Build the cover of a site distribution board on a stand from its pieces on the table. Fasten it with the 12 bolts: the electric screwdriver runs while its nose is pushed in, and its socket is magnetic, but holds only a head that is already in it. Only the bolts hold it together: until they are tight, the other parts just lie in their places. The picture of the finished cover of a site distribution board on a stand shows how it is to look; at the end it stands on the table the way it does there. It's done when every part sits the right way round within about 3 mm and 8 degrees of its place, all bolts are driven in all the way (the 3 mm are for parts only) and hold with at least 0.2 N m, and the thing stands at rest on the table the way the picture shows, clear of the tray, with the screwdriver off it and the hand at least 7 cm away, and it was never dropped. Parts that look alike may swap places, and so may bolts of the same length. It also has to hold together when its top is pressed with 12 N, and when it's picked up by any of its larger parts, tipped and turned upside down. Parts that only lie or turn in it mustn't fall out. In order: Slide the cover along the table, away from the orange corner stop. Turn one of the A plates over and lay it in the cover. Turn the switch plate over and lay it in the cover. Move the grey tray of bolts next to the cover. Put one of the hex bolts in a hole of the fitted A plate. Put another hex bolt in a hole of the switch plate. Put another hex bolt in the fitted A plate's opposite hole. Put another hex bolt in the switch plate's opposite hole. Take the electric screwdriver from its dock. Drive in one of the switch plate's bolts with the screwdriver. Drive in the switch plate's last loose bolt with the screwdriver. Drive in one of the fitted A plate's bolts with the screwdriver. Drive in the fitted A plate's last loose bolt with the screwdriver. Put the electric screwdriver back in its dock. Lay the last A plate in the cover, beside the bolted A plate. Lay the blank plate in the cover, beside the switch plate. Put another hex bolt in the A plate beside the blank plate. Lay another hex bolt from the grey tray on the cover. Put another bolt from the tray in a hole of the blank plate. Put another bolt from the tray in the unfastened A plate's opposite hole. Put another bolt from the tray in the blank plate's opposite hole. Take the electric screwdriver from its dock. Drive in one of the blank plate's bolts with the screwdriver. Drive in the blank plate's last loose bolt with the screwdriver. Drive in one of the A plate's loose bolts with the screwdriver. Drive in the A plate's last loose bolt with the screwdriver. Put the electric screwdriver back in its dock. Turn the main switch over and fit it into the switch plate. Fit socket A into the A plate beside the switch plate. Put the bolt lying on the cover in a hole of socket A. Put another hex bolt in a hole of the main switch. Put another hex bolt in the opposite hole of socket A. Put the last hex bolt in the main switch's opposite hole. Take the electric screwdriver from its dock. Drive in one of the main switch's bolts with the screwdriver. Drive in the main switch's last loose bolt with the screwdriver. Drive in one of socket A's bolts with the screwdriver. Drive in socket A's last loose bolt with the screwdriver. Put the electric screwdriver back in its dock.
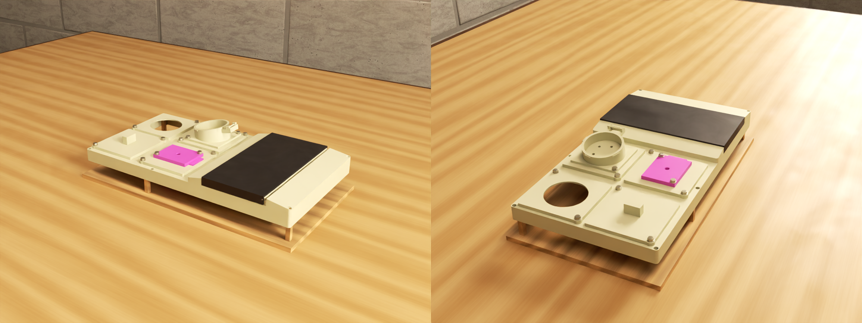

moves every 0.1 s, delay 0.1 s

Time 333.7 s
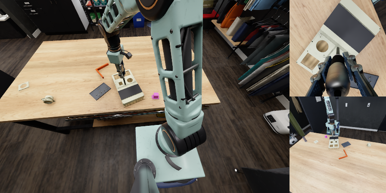C560 R462623365500600500482500402031e511509306

R500501500
R500501500
R501502501
hold
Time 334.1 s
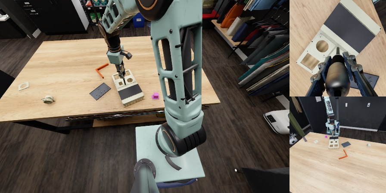C560 R462624366500600500482500402031e511509307

R502501502
R502501503
hold
R501500502
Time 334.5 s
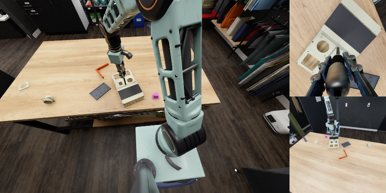C560 R463624366500600500482500402031e511510307

hold
hold
R500501501
R500501500
hold
